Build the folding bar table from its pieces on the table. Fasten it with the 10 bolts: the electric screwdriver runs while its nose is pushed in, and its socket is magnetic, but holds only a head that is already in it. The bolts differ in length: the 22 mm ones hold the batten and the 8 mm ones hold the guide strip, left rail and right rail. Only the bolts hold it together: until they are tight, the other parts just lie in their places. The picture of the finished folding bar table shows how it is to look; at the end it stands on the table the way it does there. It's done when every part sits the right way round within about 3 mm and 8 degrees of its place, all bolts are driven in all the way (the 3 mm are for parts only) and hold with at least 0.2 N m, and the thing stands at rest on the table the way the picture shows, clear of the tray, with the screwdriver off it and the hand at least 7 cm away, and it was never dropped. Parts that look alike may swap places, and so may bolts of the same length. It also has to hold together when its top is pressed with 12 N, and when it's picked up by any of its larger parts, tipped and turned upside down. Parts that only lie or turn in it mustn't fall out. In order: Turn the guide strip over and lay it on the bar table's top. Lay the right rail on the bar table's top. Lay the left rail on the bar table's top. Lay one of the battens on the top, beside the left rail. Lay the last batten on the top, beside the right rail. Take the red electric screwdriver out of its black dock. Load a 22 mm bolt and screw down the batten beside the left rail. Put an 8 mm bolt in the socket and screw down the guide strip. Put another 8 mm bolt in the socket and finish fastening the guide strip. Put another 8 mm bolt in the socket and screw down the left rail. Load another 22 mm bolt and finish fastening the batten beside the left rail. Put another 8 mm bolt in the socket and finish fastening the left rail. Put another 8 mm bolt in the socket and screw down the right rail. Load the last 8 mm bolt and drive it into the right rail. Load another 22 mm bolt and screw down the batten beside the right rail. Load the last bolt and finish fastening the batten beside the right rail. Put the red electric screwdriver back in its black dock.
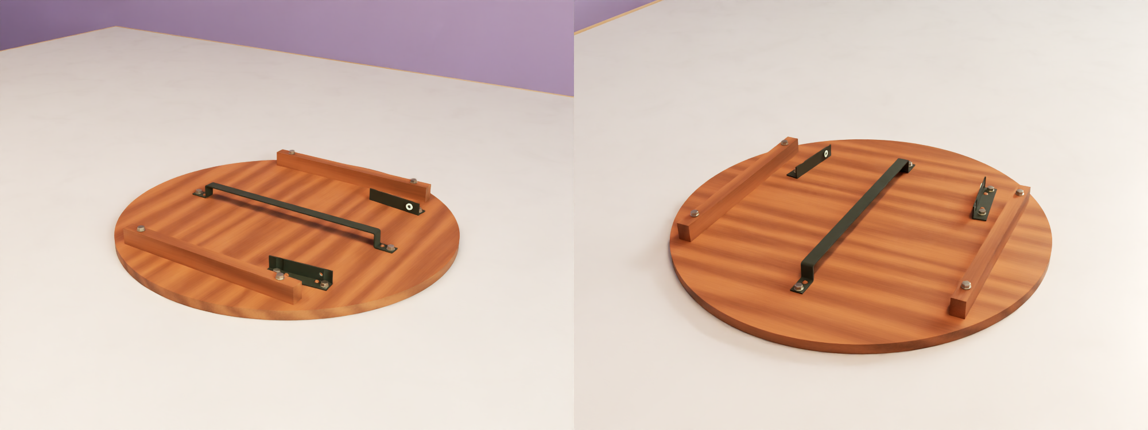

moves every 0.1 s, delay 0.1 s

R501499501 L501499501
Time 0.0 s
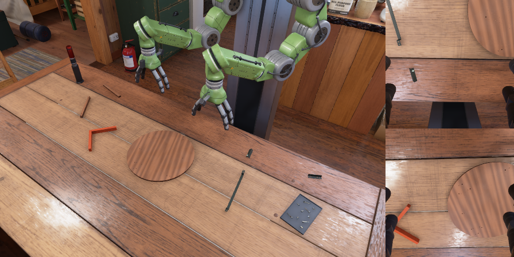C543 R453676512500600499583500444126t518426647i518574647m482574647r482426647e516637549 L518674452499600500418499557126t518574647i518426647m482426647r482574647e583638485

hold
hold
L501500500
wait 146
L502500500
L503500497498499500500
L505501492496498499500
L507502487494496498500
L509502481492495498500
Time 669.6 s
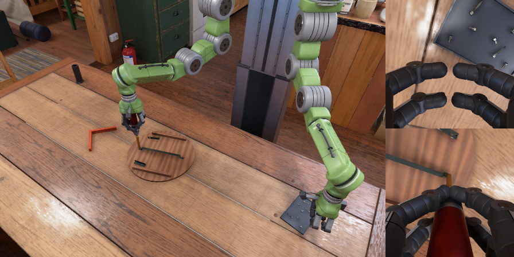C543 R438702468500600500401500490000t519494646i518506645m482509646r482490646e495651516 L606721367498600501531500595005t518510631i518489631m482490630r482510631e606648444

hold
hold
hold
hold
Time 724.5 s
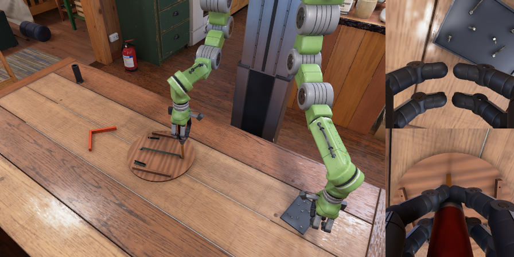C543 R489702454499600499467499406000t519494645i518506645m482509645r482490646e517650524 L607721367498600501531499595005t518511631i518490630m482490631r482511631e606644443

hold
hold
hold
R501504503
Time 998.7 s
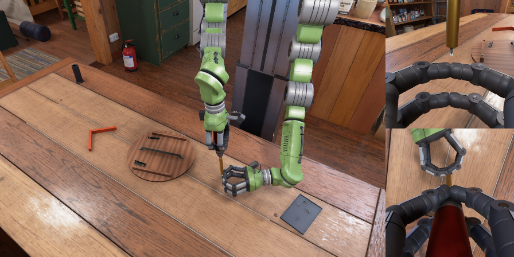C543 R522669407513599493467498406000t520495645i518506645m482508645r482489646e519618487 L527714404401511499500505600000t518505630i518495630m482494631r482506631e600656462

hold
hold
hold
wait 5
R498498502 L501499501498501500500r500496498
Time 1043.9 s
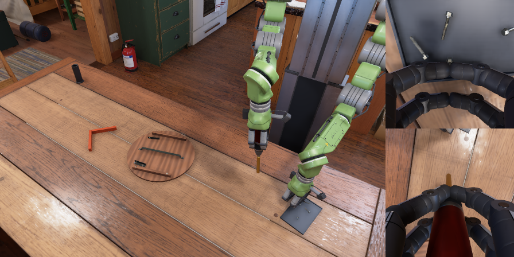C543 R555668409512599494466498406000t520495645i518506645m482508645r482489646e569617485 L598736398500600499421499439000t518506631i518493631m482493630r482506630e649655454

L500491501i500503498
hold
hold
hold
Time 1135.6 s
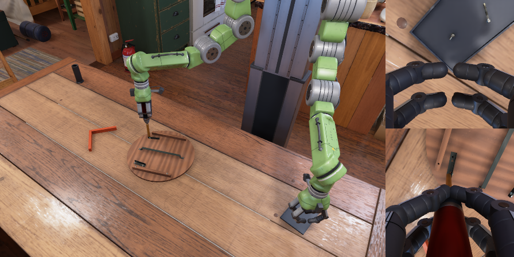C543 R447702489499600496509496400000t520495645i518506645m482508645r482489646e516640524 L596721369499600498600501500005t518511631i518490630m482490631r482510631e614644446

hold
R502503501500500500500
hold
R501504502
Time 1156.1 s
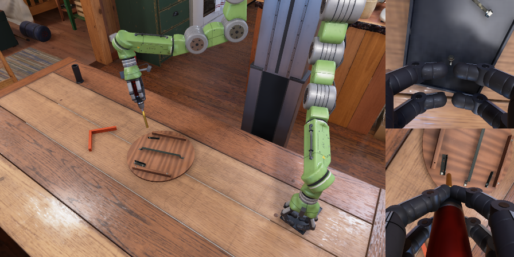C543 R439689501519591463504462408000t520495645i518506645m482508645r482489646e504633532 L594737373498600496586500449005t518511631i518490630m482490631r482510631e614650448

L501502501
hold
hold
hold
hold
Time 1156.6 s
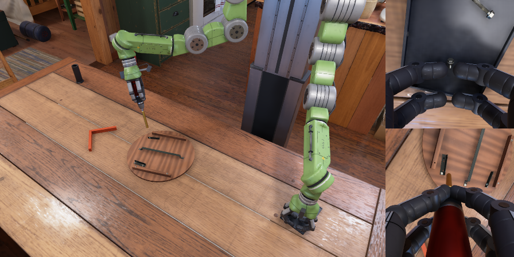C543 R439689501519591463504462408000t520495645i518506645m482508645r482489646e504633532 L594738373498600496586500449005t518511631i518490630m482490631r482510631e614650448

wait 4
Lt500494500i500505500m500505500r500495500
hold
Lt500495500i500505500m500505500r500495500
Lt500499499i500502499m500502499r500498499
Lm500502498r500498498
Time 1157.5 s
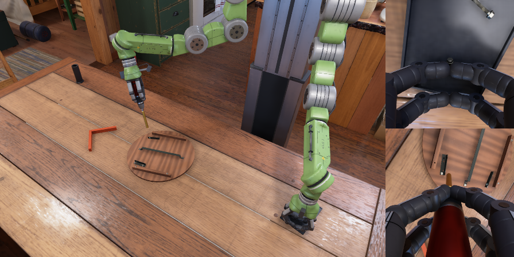C543 R439689501519591463504462408000t520495645i518506645m482508645r482489646e504633532 L594738373498600496586500449000t518506631i518493631m482493631r482507631e614650448

L502499502t500498498i500503498m500503498r500497498
L503499504501500500500
L503500505502500499500
L503500504503500499500
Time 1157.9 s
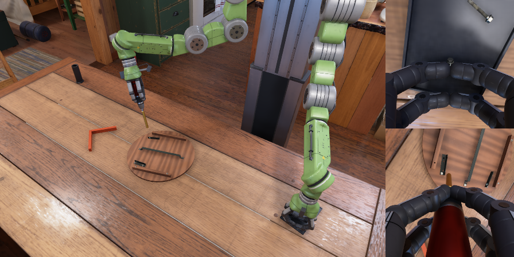C543 R439689501519591463504462408000t520495645i518506645m482508645r482489646e504633532 L594738375498600497586500449000t518506631i518493631m482493630r482506630e614650449

L503500504503500498500
L503501503503500498500
L502502502
L501503501t500498499
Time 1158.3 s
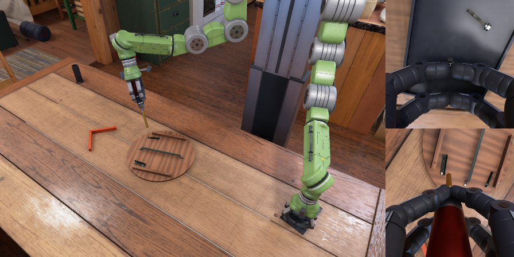C543 R439689501519591463504462408000t520495645i518506645m482508645r482489646e504633532 L595738376500600501586500449000t518506631i518493631m482493630r482506630e613650447

L501503501
L501503501
hold
hold
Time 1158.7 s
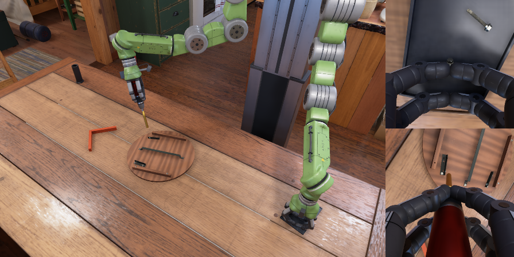C543 R439689501519591463504462408000t520495645i518506645m482508645r482489646e504633532 L595739376501600501586500449000t518506630i518493631m482493630r482506630e613649447

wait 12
L501502501i500504499
L501501501
L501499501
L502496501i500504498
L502492501
L501488501
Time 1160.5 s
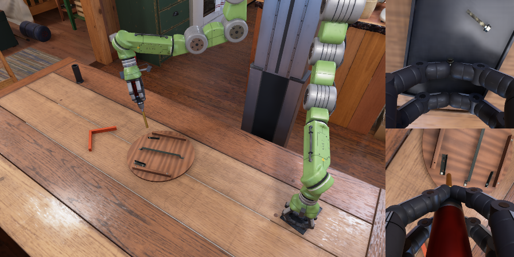C543 R439689501519591463504462408000t520495645i518506645m482508645r482489646e504633532 L595737376501600501586500449000t518506631i518493631m482493630r482506630e613649447

L501487501
L501489501
L501493500
hold
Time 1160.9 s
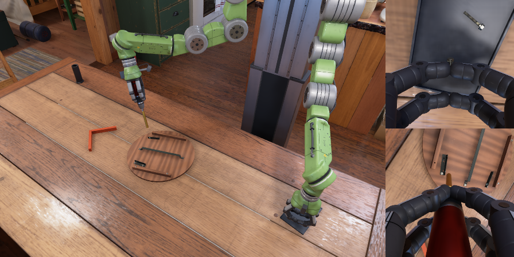C543 R439689501519591463504462408000t520495645i518506645m482508645r482489646e504633532 L595733376501600501586500449000t518506631i518493631m482493630r482506630e614649449

hold
hold
hold
hold
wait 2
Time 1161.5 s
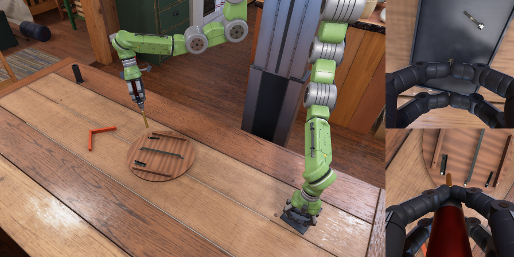C543 R439689501519591463504462408000t520495645i518506645m482508645r482489646e504633532 L595733376501600501586500449000t518506631i518493631m482493630r482506630e614649449

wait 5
Li500504497
hold
hold
hold
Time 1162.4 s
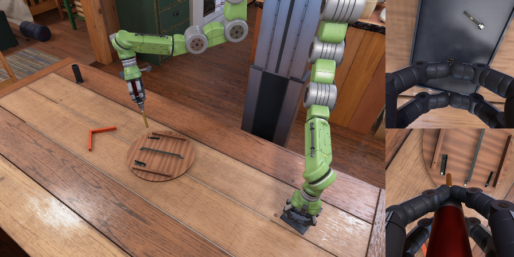C543 R439689501519591463504462408000t520495645i518506645m482508645r482489646e504633532 L595733376501600501586500449000t518506631i518493631m482493630r482506630e614649449

hold
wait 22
R503498499500499500500 L500498501
R506497496 L500496501500498500500
R511496490501498500500 L498495502501495500500
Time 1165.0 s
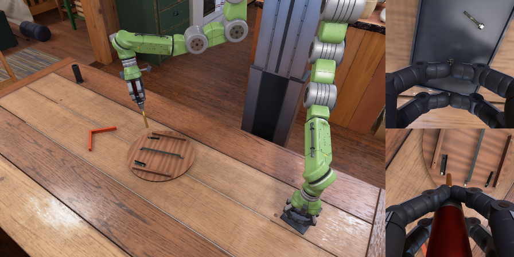C543 R440689501519591463505462408000t520495645i518506645m482508645r482489646e504633532 L595733376501600501586500449000t518506631i518493631m482493630r482506630e614649449

R517494484502496501500 L495493503502490500500
R524493477502494501500 L491492505503484500500
R530492470503493500500 L486492507504478499500
R534491466503492500500 L482492509505473499500
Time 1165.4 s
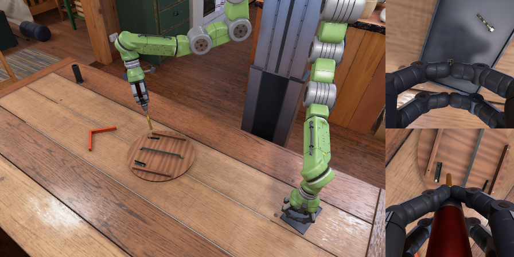C543 R447687493520592467511465407000t520495645i518506645m482508645r482489646e510633529 L592730377501600504594501465000t518506631i518493631m482493630r482506630e612647448

R536491463503491501500 L480493511507469499500
R537491462503491501500 L478493512508467500500
R537490462503491501500 L477494512509467502500
R537489463503491501500 L476494513511467503500
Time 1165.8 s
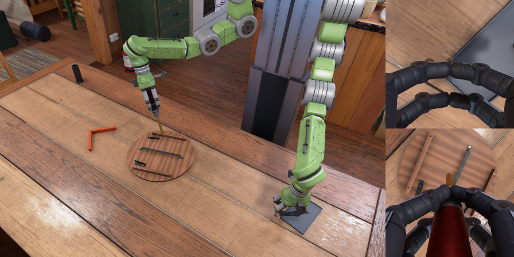C543 R460685480522594474522469407000t520495645i518506645m482508645r482489646e516632526 L584727381499599512600501502000t518506631i518493631m482493630r482506630e610644445

R537489463503491502500 L476493513512467505500
R537490463502491502500e509499489 L475493514512468506500
R537490462502491502500 L475493515512468509500
R537489462502491502500 L474493516513469511500
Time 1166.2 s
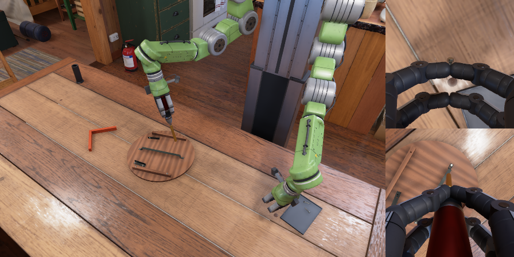C543 R475681464522596481534474410000t520495645i518506645m482508645r482489646e522630522 L574725387485596524588502547000t518506631i518493631m482493630r482506630e608640442

R537489462501491502500 L474493516513470514500
R537490462501492502500 L473493516513472517500
R537490462501492502500 L472494517513474520500
R537489463501492503500 L472494517512475522500
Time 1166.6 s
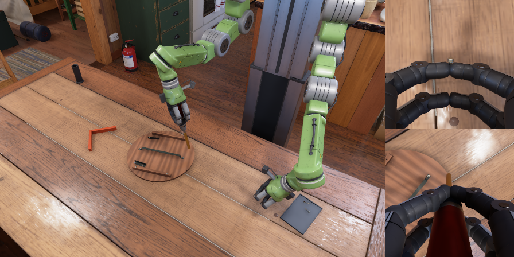C543 R492677446520597488547479414000t520495645i518506645m482508645r482489646e524628513 L560722394453583529556503583000t518506631i518493631m482493630r482506630e611641447

R537489463500491503500 L472494518510477524500
R537489463500491503500 L472494519508479527500
R537489464500492503500 L471494520507481530500
R536490464500492503500e507495471 L472494519505483531500
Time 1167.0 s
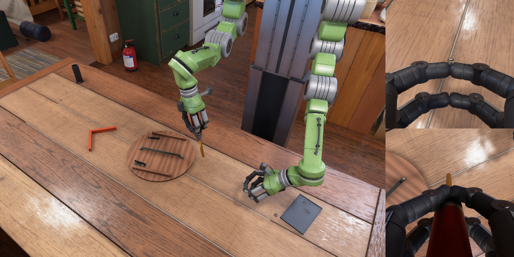C543 R507673431517598492559483421000t520495645i518506645m482508645r482489646e527624503 L547719401421558519526504596000t518506631i518493631m482493630r482506630e615646457

R535490465499492503500 L474494517503486530500e503520517
R532490468499493502500 L477494514502489526500
R527490473499494502500 L482493511501491521500
R521494480499495502500 L487495510500494516500
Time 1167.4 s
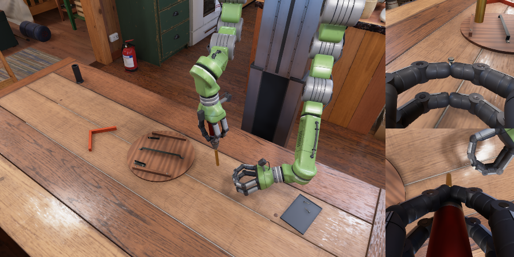C543 R521670416514599493567486427000t520495645i518506645m482508645r482489646e530622492 L536715407403523505506505600000t518506631i518494630m482493630r482506630e615653462

R514495487 L493496507500497510500
R508496493499499500500 L497496504500498505500
hold
L500499502499500501500
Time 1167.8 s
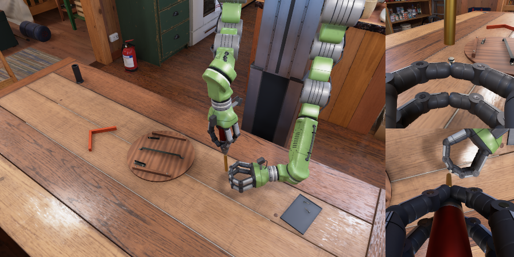C543 R526668410513599493570486430000t520495645i518506645m482508645r482489646e532620488 L533714409401511500501505600000t518506631i518494630m482493630r482506630e615654463

hold
hold
hold
L500499501
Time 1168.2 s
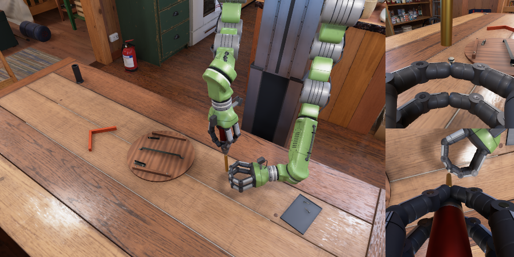C543 R526668411513599493570486430000t520495645i518506645m482508645r482489646e532620488 L533714409401511501501505600000t518506631i518494630m482493630r482506630e615654463

Li500503498
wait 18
Li500503499
hold
hold
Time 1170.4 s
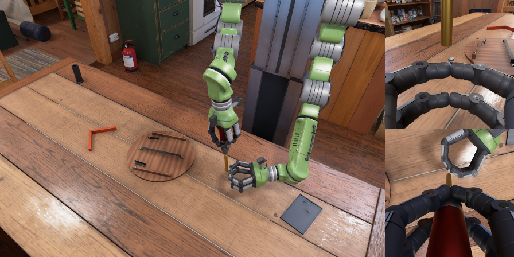C543 R526668411513599493570486430000t520495645i518506645m482508645r482489646e532620488 L533714409401511501501505600000t518506631i518494631m482493630r482506630e615654463

hold
Li500503498
hold
hold
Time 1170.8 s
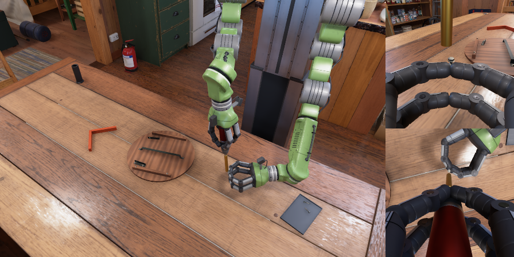C543 R526668411513599493570486430000t520495645i518506645m482508645r482489646e532620488 L533714409401511501501505600000t518506631i518494631m482493630r482506630e615654463

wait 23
L500499501501500500500t500496497i500505497m500505497r500495497
L499498501503500500500t500493496i500509495m500509495r500491495
L497497501506499500500t500491494i500512492m500512492r500488492
L496496500509499500500
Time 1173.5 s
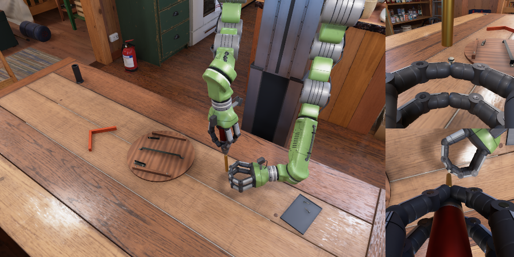C543 R526668411513599493570486430000t520495645i518506645m482508645r482489646e532620488 L533713409401511501501502600000t518506631i518494631m482494630r482506630e615654462

L496496501511499500500i500513492m500512493
L497495500509499500500r500488493
L498496501506499500500
hold
